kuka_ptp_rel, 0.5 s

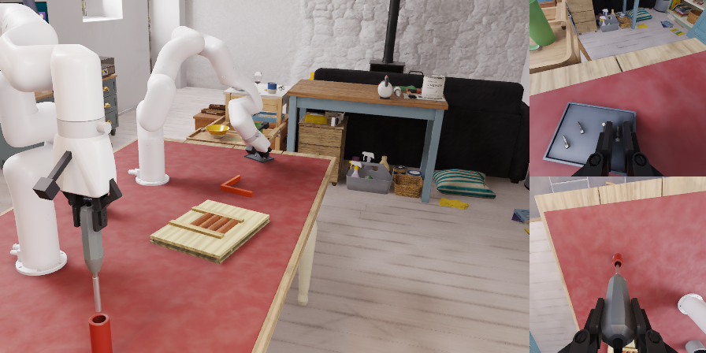R joints -14 -5 -24 105 -2 79 59, 415 -618 327, 0 0 -100, -99 11 0, 33. L joints -30 22 -15 130 -131 19 157, 405 716 37, 23 68 -69, 95 -32 0, 13. Camera 899 -1329 713, -22 91 -35, 97 25 4

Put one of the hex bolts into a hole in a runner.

R: GRIP(20.0)
L: PTP_REL {A1 -0.34, A2 0.79, A3 0.48, A4 -0.28, A5 -0.77, A6 0.41, A7 1.00}
